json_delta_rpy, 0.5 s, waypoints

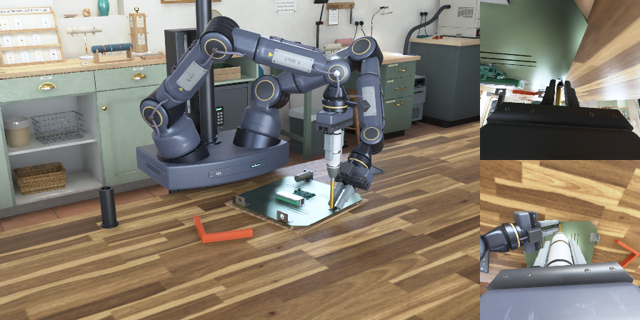R 513 92 184, 0 0 -100, 28 -96 0, 35. L 510 112 34, 16 -72 -67, 98 21 1, 17. Base. Camera 1546 -836 614, -81 50 -31, 53 85 -2

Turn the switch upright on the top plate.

{"right": {"position": {"x": -2.3, "y": 0.4, "z": 2.2}, "grip": 0.00}, "left": {"position": {"x": 0.0, "y": 0.0, "z": -0.2}, "rotation": {"roll": 0.1, "pitch": 0.0, "yaw": 0.0}}, "base": {"forward": 0.1, "left": -0.2, "turn_left": 0.0}}
